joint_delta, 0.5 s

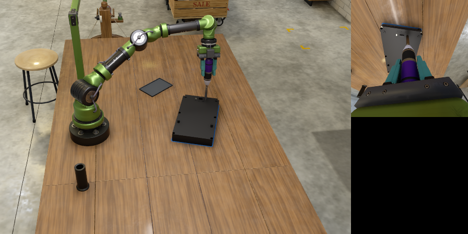R joints -38 60 -58 41 -8 118 53, 538 134 956, 1 -27 -96, 100 0 1, 39. Camera 143 -1389 1902, 13 78 -61, 99 -14 3

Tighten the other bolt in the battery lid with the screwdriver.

R497503500506504491505461
